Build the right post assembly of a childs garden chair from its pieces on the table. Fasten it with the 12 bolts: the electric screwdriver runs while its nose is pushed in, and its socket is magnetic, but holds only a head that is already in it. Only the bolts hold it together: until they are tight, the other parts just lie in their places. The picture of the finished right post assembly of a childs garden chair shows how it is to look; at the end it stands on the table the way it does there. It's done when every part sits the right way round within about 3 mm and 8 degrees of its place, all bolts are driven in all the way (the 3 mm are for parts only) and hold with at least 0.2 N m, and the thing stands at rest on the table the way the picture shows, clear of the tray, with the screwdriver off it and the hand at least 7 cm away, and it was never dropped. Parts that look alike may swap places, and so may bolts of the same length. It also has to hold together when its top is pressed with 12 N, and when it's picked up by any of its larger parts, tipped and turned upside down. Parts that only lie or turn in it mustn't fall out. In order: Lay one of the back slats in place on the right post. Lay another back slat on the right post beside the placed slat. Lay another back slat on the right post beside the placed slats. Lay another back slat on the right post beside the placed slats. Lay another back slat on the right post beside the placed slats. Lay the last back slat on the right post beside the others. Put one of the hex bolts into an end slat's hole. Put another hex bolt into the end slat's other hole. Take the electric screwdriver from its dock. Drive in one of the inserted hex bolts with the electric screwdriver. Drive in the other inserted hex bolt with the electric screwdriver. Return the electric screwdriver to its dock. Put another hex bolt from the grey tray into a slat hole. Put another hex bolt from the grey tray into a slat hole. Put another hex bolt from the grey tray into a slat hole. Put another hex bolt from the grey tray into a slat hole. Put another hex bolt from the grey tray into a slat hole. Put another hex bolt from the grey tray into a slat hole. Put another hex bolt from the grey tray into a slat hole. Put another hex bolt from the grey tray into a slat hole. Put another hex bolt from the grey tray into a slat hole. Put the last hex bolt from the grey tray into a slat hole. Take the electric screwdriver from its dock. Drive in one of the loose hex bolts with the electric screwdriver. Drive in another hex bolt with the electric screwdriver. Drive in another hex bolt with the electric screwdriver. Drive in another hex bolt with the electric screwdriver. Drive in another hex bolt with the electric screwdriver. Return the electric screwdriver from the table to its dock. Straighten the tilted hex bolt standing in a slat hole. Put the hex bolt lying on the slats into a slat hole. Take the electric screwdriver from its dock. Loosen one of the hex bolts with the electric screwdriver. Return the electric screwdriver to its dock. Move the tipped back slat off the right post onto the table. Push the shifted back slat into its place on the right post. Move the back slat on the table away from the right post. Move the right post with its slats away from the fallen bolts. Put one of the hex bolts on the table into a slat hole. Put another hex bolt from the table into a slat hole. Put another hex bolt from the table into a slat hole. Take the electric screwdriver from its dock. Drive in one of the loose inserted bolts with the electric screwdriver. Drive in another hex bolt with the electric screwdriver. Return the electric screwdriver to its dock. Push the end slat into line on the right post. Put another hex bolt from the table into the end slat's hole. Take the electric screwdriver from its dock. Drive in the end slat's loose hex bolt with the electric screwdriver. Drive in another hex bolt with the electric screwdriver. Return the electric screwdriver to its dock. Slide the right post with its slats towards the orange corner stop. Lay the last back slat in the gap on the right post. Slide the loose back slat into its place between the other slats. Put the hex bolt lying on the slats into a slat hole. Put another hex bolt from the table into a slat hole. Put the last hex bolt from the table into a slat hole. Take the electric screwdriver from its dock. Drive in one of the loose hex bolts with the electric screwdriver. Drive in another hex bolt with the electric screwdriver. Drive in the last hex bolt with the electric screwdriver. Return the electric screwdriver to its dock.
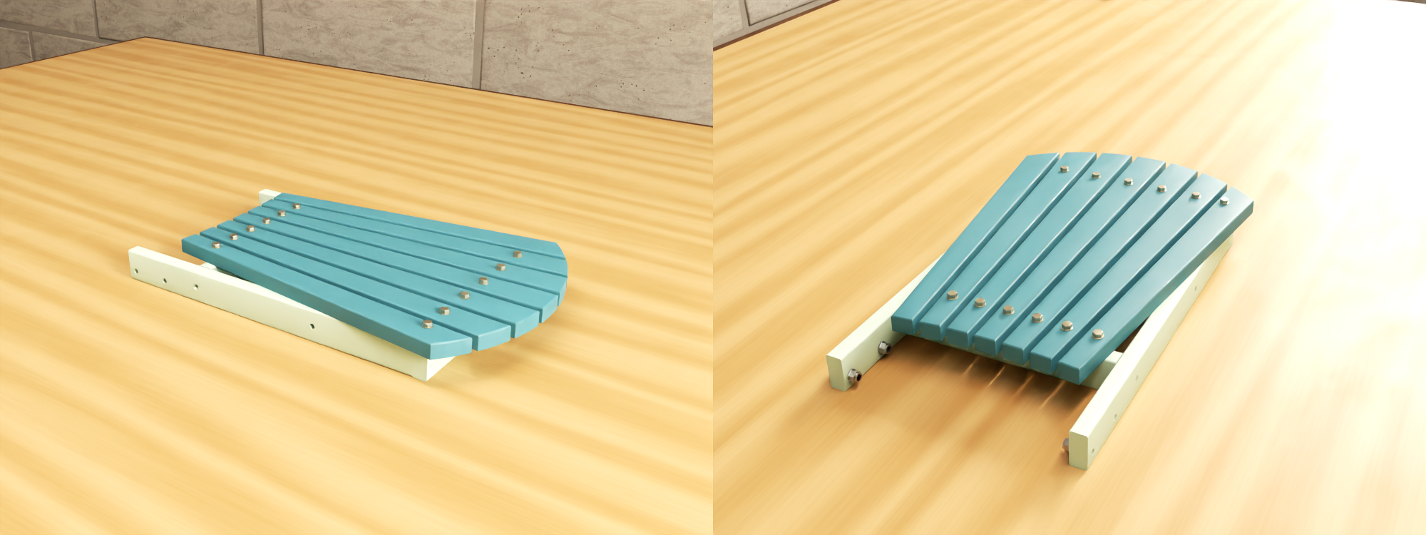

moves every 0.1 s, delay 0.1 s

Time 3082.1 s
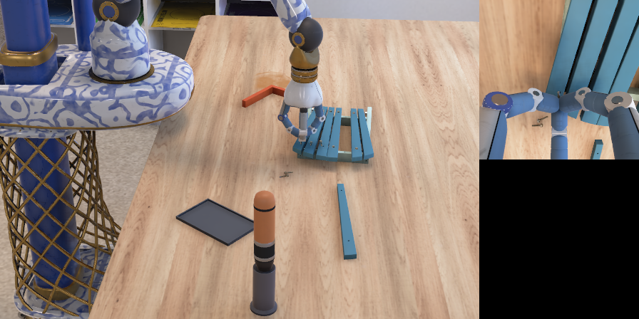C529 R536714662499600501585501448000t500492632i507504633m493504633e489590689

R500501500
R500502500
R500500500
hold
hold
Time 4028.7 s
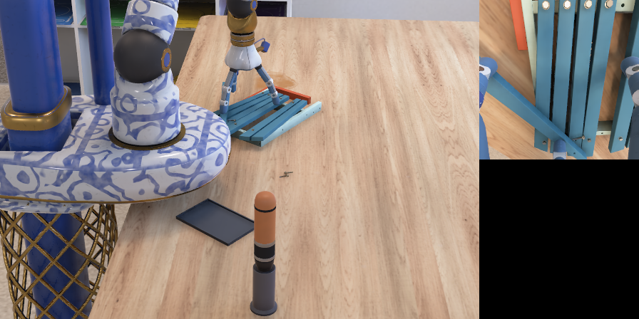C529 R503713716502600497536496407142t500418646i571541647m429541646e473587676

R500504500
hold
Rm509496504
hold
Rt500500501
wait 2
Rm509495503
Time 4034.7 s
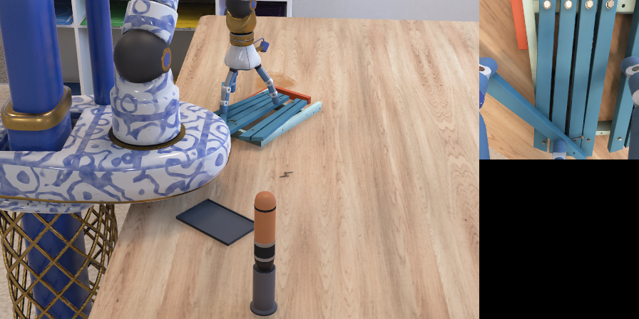C529 R503713716503600497536496407142t500418646i571541647m429541646e473587676

hold
Rm509495504
Rt500500499
hold
hold
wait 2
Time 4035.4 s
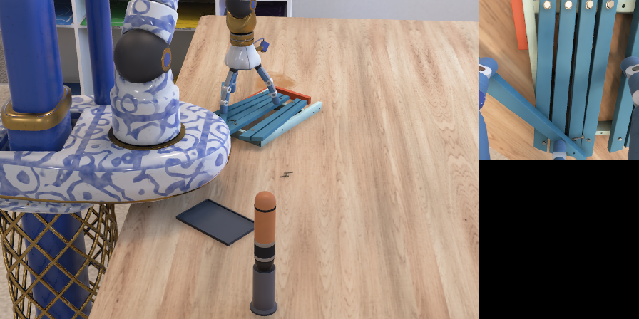C529 R503713716503600497536496407142t500418646i571541647m429541647e473587676

Rm509494504
hold
hold
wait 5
R501504500
R501503500502501498500
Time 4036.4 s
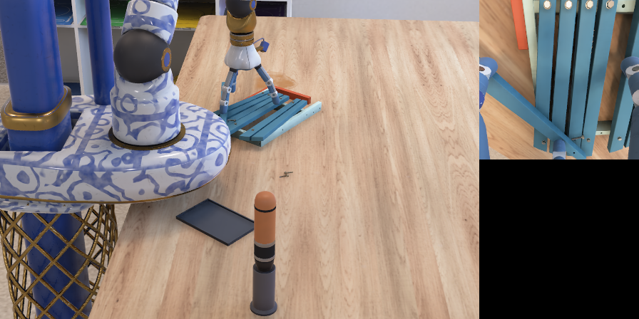C529 R503713716503600497537496407142t500418646i571541647m429541647e473587676

R501502500502502499500
R502501500501502499500m509495503
R502500500501502499500
R501499500501502499500
R501499500m506496502
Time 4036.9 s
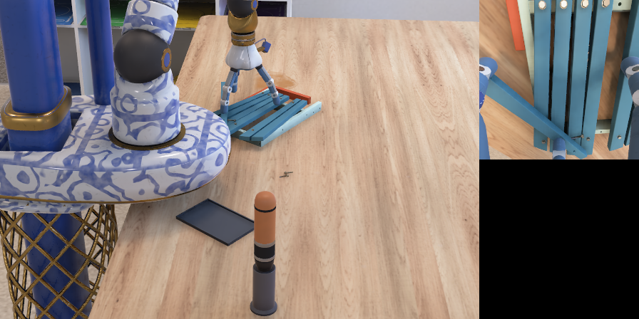C529 R503713715502600496534496406142t500418646i571541647m432539648e473587676

R501499500500501500500m504498501
R500498500500501500500m502499501
R500498500m500500501
Rm496502499
R500498500m495503498
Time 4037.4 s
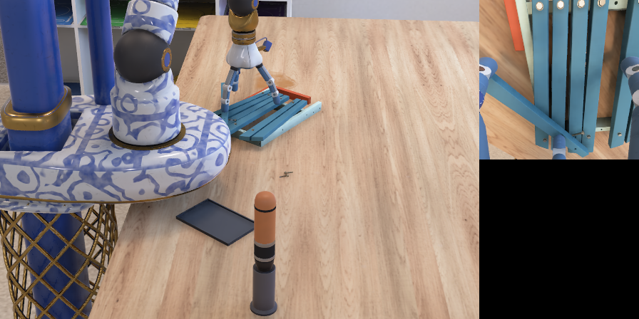C529 R503712715502600496532496405142t500418646i571541647m435538649e473587676

R500498500500501500500m495503498
R499498499
R499498500m498501499
hold
R500498500500501500500
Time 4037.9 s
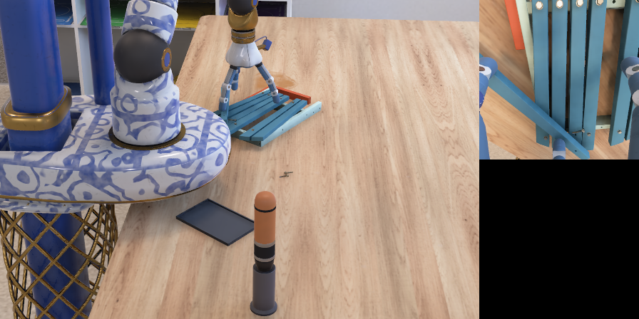C529 R503711715502600496531496405142t500418646i571541647m429541647e472586675

R500498499
R500498499
R500498499
R500498500
R500498500500501500500
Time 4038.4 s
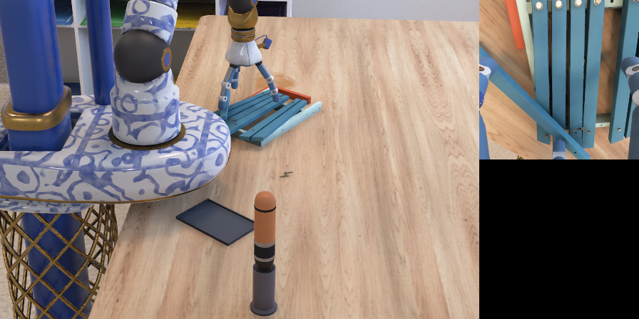C529 R503710715502600496531496405142t500418646i571541647m429541647e472586675

R500498500
R500498499
R499497499
R499496500
R500494500
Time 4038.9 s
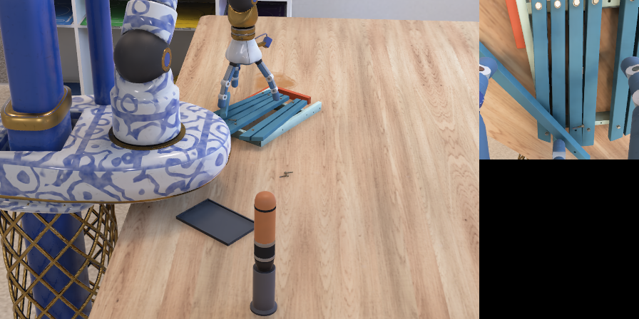C529 R503709715502600496530496405142t500418646i571541647m429541647e472585674

R500492500
R500490500
R500489500
R500491500
R500496500
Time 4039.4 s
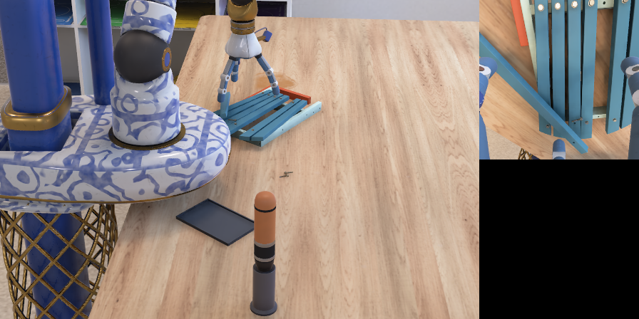C529 R503705715502600496530496405142t500418646i571541647m429541647e471583672

hold
hold
hold
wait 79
R500499499500496500500t500505500i496498500m503498500
R499497498499484500500t500506500i495498500m504498500
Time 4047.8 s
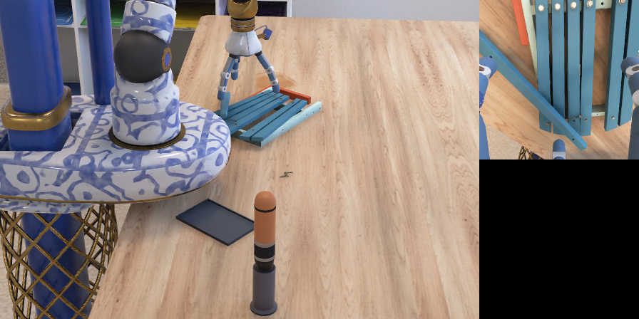C529 R503704715502600496530496405142t500418646i571541647m429541647e471582672

R498495496498474500500t500509500i493496500m507496500
R497495495497469500500t500507500
R496495495497468501500t500505502i492495502m508496502
R497495495496468501500t500514503i481489504m519489504
R498494495496469501500t500515502i480488503m520488503
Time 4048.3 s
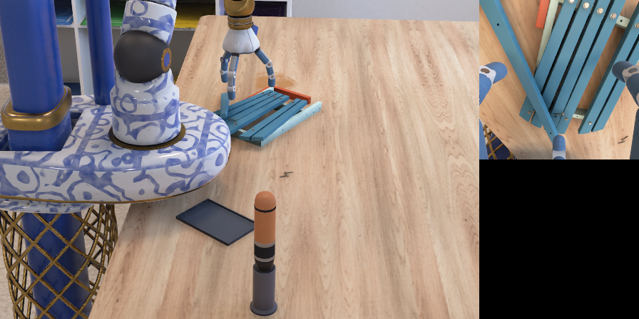C529 R502702713504600494567493426128t500429647i563536647m437536647e471581669

R497494496496468501500t500522500i472484499m528484499
R497495496496468502500t500514499i482490498m518490498
R496495495496469502500t500518497i480489494m520489494
R496495495496469502500t500522494i481489491m519489491
R496496495496469503500t500524492i480489489m520488489
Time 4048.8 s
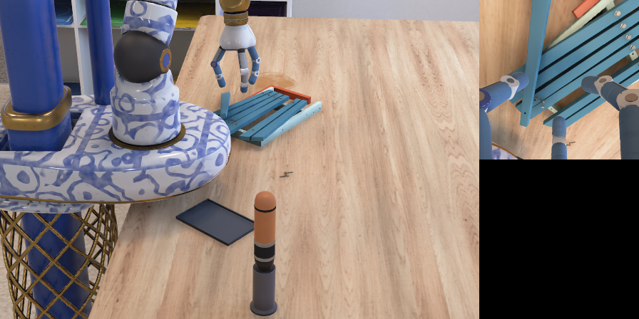C529 R501699711507599489597491476061t500455648i530517648m470518648e473579666

R496497495496469503500t500517494i486492492m514492492
R496497494495469503500t500504500i498499500m502499500
R495497494495468503500t500493505i513507508m487508508
R495497495495469503500
R495498495495469504500t500496503i509505505m491505505
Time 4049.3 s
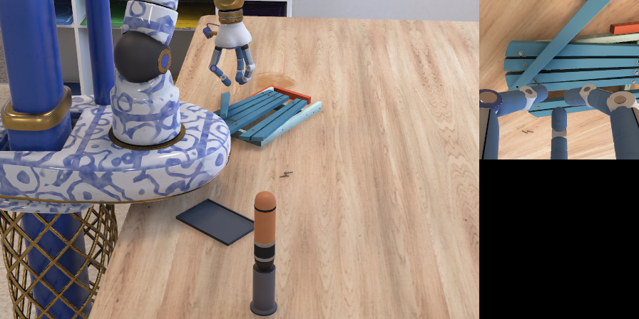C529 R499697708509599486594496533025t500475643i516509641m484509641e474577663

R495498495494469504500
R495499494494469504500
R494499495495469504500
R494499494494469505500
R494499495494469505500
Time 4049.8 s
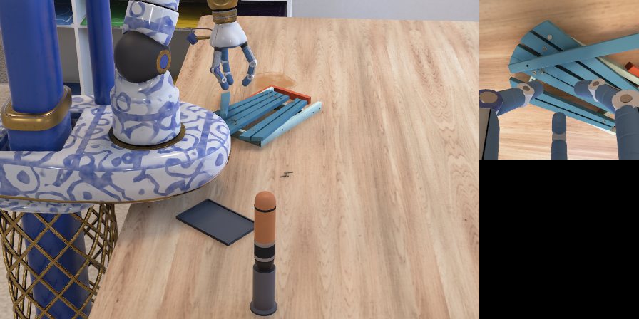C529 R496697705512598482557508582041t500471646i525514646m475514646e475576661

R494500495494470505500
R494500495494470505500
R494500495494469505500
R495500495493469505500
R495500495493470506500
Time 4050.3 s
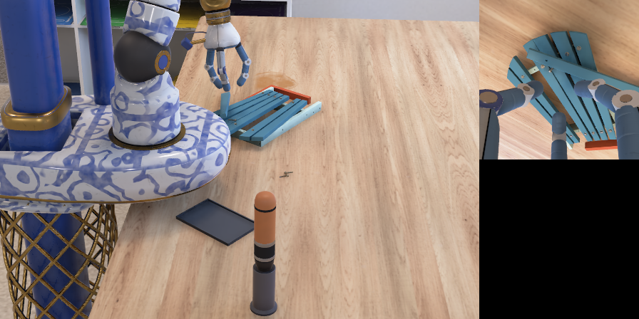C529 R493697702515597479510520598041t500471646i525514646m475514646e477576660

R495500495493470506500
R495500495493470506500
R494500495493470507500
R494500495493470507500
R495499494492470507500
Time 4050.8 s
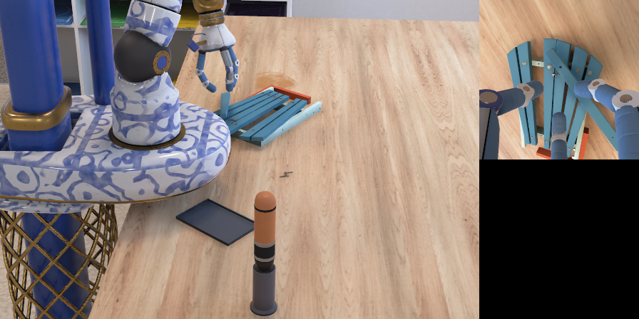C529 R490697699518595475450531581041t500471646i525514646m475514646e479577659

R494499494492470507500
R494499495492470507500
R495500495492470507500
R495500494492470508500
R495501494492470508500
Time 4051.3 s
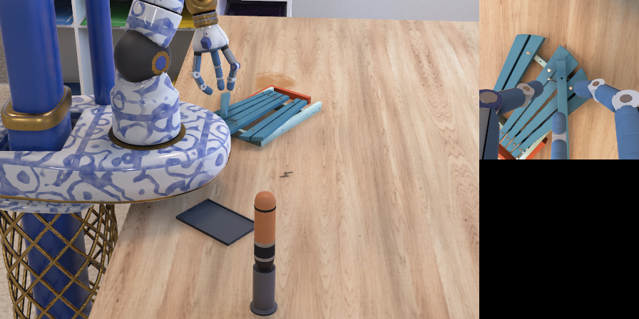C529 R488696696521594472413531537041t500471646i525514646m475514646e481577659

R495503494492471508500
R496506494493476507500
R498511494496486504500
R501514493
R502514495
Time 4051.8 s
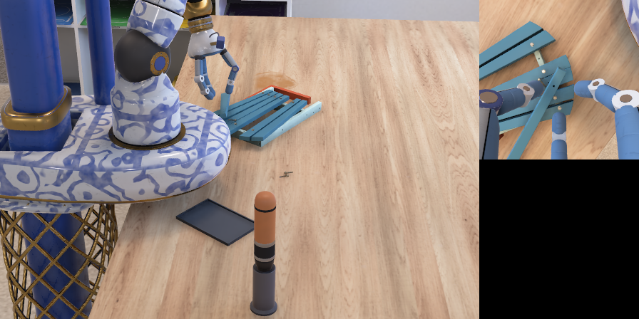C529 R486700693523592470403523497041t500471646i525514646m475514646e484580661

R502510497
R501505499500500500500
R500502499
hold
hold
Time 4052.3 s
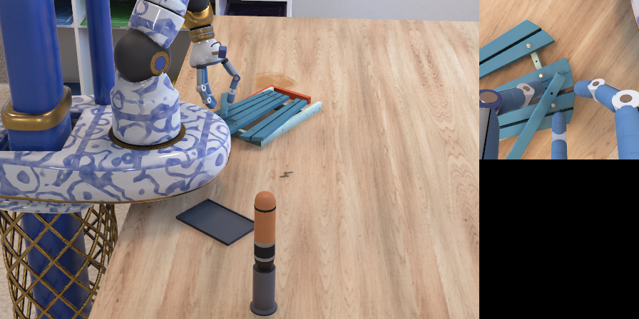C529 R487704691523592470403523497041t500471646i525514646m475514646e485581662

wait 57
R500500500500501500500
R501500500502509497500
R502500500505519494500
R503500499506525492500
R503500499506526491500
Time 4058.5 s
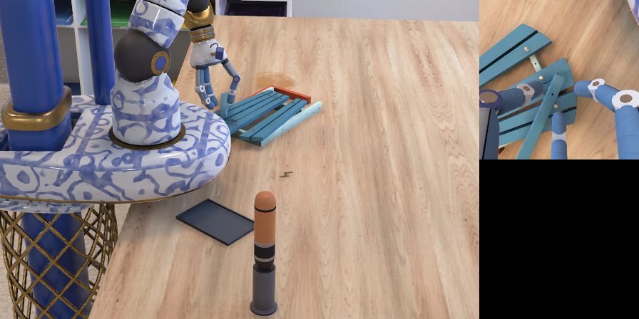C529 R487704691523593470405528516041t500471646i525514646m475514646e483580662

R503500500506527491500
R503500500507527491500
R503500500507526491500
R502500499506526491500
R502500499506527491500
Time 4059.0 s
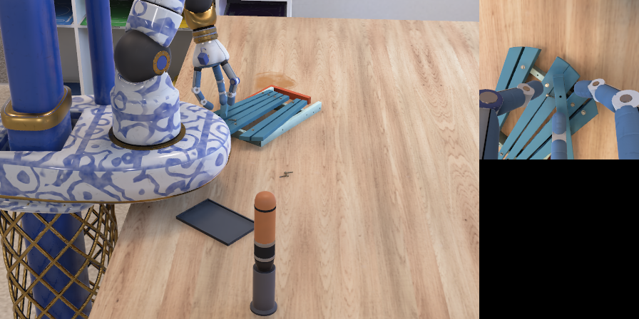C529 R489704692523593471426536557041t500471646i525514646m475514646e480579662

R503500500506526491500
R502500500505518494500
hold
hold
hold
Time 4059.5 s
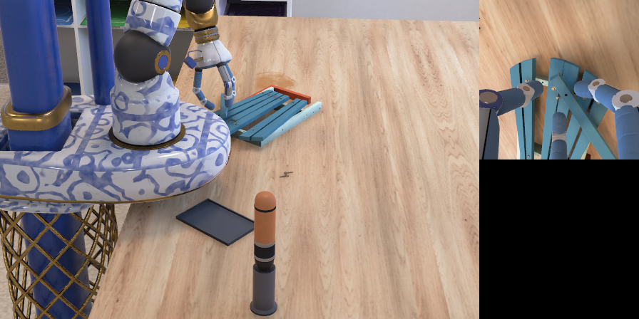C529 R490704691523593471456536582041t500471646i525514646m475514646e478579663

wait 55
Rt500502500i499499500m501499500
R500502500499499500500t500503499i496498499m504498499
R500504500t500509497i488493496m511493496
R501505500499498500500t500514495i482490492m518490492
R501506499t500498501i503502501m497502501
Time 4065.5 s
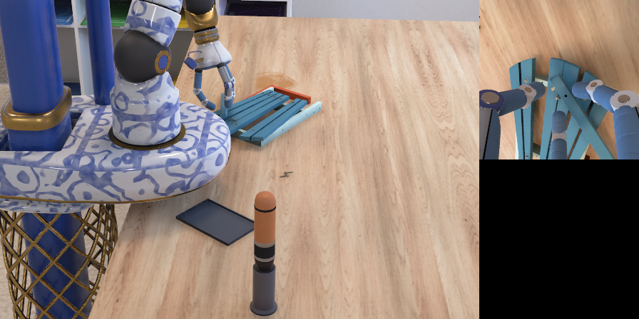C529 R490705692523593470454537581026t500477644i518510644m482510644e478580664

R501506498t500493503
R501506498m489506505
R502505499i505503502
R502505499
R501504499
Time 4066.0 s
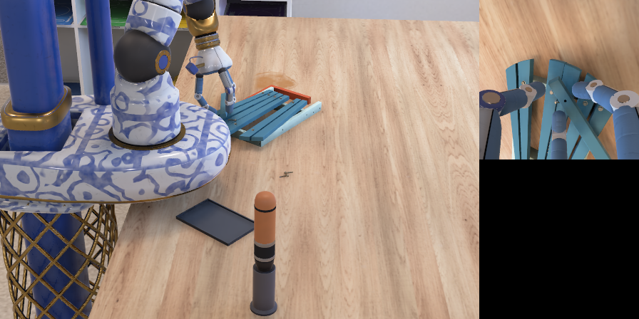C529 R491708691524593470453538580037t500473646i523513646m477513647e479581666

R501504499
R501503499
R501502500
R500501500
R500501500
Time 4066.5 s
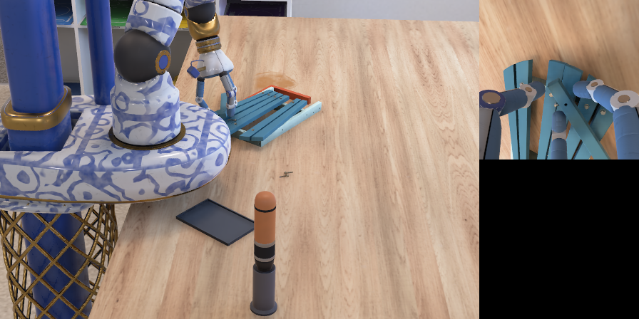C529 R491710691524592470453538580038t500473647i523513647m477513647e480582667

hold
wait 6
Rt500502500i498499500m502499500
Rt500508500i493496500m507496500
Rt500512500i490494500m511494500
Rt500509500m508496500
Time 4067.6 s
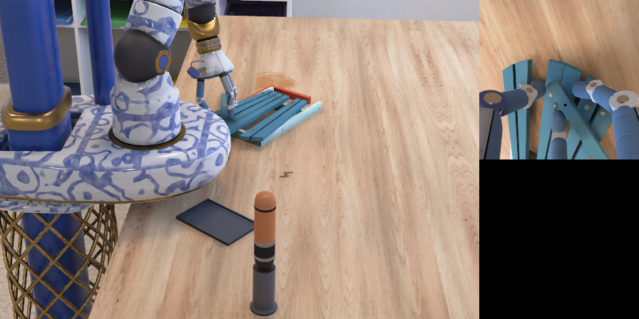C529 R491710691524593470453538580033t500476647i521512647m479512647e480582667

Rt500504499i494497498m506497498
Rt500503498i494496496m505497497
Rt500505498i491495496m507497497
hold
Ri492495497m505500498
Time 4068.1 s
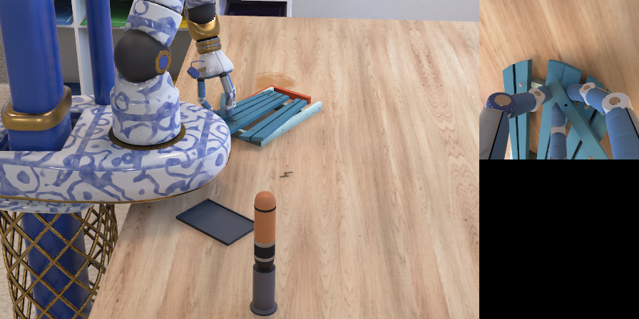C529 R491710691524593470453538580018t500484646i516509647m486507646e480582667

Rm504500499
Rm504501499
hold
hold
Ri492494497m505501499
hold
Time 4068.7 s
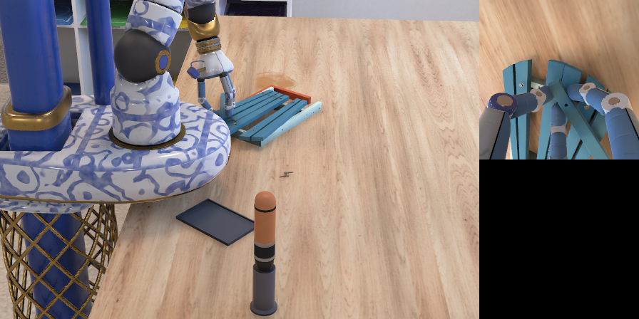C529 R491710691524593470453538580016t500485646i516510647m487506646e480582667

Ri492493496m505502499
hold
Rt500505498i489492494m506501498
Rt500508496i485489491m511498495
Rt500510495i483488490m513497494
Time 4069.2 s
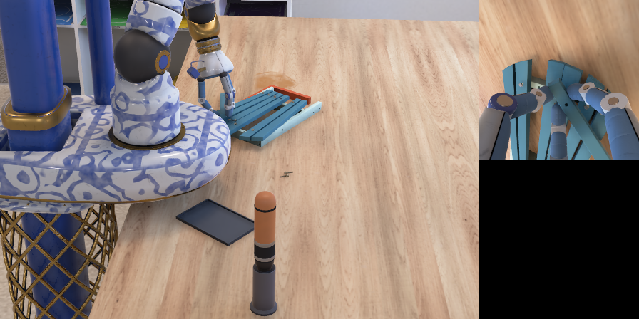C529 R491710691524593470453538580016t500485646i516509648m487507646e480582667

hold
Ri483489490m511499495
Rm511500495
Rt501507497m511501496
Rt501507497
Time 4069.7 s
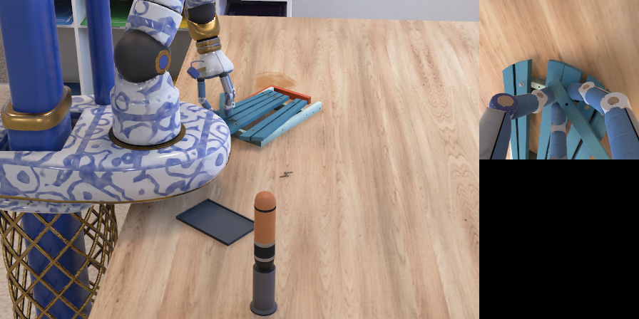C529 R491710691524593470453538580013t500487645i517509647m489505645e480582667

Rt501507497m510501496
Rt501507497
Rt501506497m510502496
Rt501506497
Rt501506497
Rt501506497i482489489
Rt501506497
Rt501506497m510503496
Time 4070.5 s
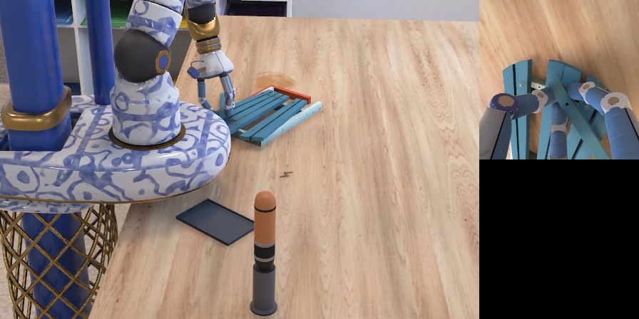C529 R491710691524593470453538580013t500487645i517509647m489505645e480582667

Rt501506497
Rt501506497m509503497
Rt501506497
Rt501505497m509502497
Rt501505497
Rt501505498
Rt501506498i481488489
Rt501506498
Rt501506497
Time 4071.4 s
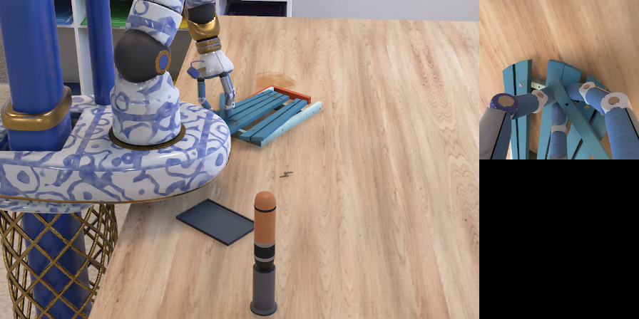C529 R491710691524593470453538580013t500487646i517509647m489506645e480582667

Rt501505497
Rt501505497
Rt501505498
Rt501505498
Rt501505498
Rt501506497
Rt501506497i481489489
Rt501506498
Rt501505498
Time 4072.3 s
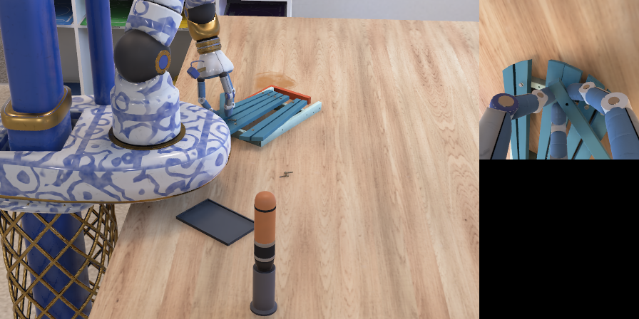C529 R491710691524593470453538580013t500487645i517509647m489506645e480582667

Rt501505498
Rt501505497
Rt501505497
Rt501505497
Rt501505498
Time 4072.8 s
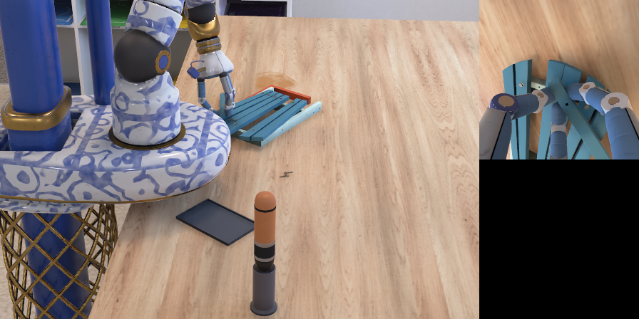C529 R491710691524593470453538580013t500487645i517509647m489506645e480582667

Rt501505498
Rt501505498
Rt501505498
Rt501505498
Rt501505498
Rt501505498
Rt501505497
Rt501505497
Rt501505498
Rt501505498
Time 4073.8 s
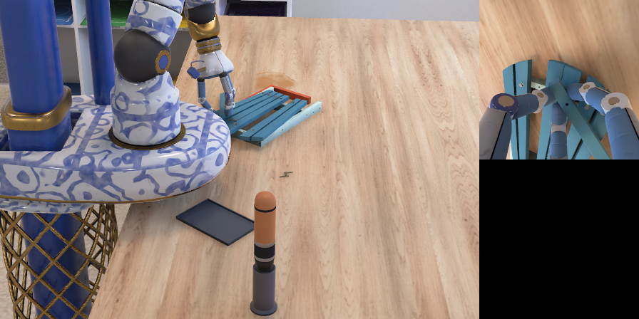C529 R491710691524593470453538580013t500487645i517509647m489506645e480582667

Rt501505498
Rt501505498
Rt501505498
R500499500t501507496i479487487m512501495
R500497500t501507496i478487486
R500496500t501507496
R500495499t501507497m512502495
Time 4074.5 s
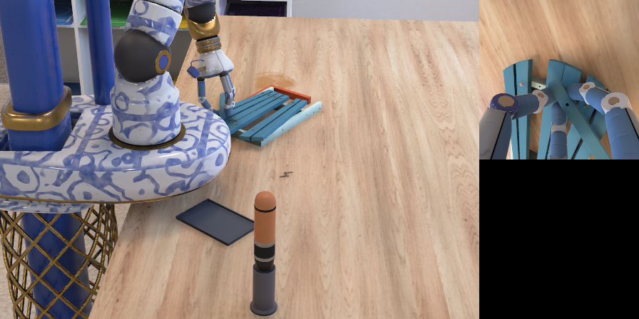C529 R491710691524593470453538580013t500488645i517509647m489506645e480582667

R500494499t501506497
R500493500t501506497
R500494500t501506497
Rt501506497
Rt501506497
